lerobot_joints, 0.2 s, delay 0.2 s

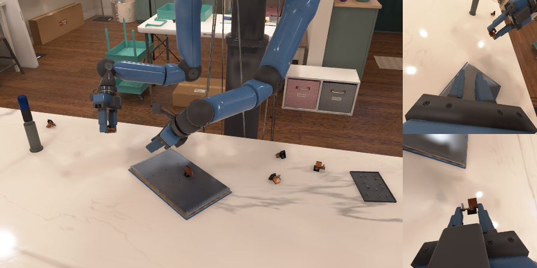R joints 57 -9 114 34 -93 -127, 367 -423 92, 55 18 -81, 82 -29 49, 36. L joints -30 27 70 45 -83 114, 486 -202 136, -18 -71 -68, -98 15 10, 26. Torso joints 688. Camera 1369 166 747, -83 -20 -52, -24 97 0
{"right_j1.pos": 56.7, "right_j2.pos": -9.1, "right_j3.pos": 113.9, "right_j4.pos": 34.1, "right_j5.pos": -93.2, "right_j6.pos": -126.9, "right_grip.pos": 39, "left_j1.pos": -30.2, "left_j2.pos": 26.9, "left_j3.pos": 70.2, "left_j4.pos": 45.4, "left_j5.pos": -83.4, "left_j6.pos": 114.3, "left_grip.pos": 28, "t1.pos": 688.1}

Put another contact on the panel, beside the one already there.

{"right_j1.pos": 52.5, "right_j2.pos": -10.9, "right_j3.pos": 103.1, "right_j4.pos": 64.5, "right_j5.pos": -75.4, "right_j6.pos": -142.6, "right_grip.pos": 28, "left_j1.pos": -31.3, "left_j2.pos": 26.8, "left_j3.pos": 62.2, "left_j4.pos": 65.7, "left_j5.pos": -66.4, "left_j6.pos": 115.6, "left_grip.pos": 28, "t1.pos": 688.1}
